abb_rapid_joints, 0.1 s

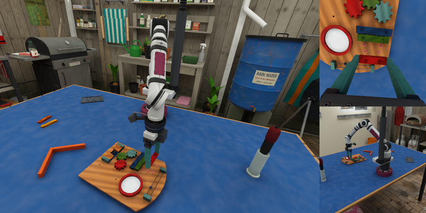R joints -21 43 92 -14 52 -77, 414 159 67, -1 0 -100, -99 10 1, 62. Camera 786 292 485, -85 -28 -46, -34 94 7
MoveAbsJ [-21.2,43.1,92.3,-14.3,52.5,-76.6], vmax, fine, tool0;
g_MoveTo 61.6;

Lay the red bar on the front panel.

MoveAbsJ [-22.3,45.7,90.6,-13.1,50.7,-75.4], vmax, fine, tool0;
g_MoveTo 48.8;
